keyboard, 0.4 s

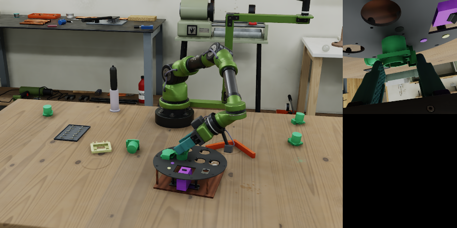R 37 597 1260, -73 65 22, -30 -2 -95, 48. Camera 1466, 0 36 93, 100 -1 0

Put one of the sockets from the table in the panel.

> f11 s1 i1 x10
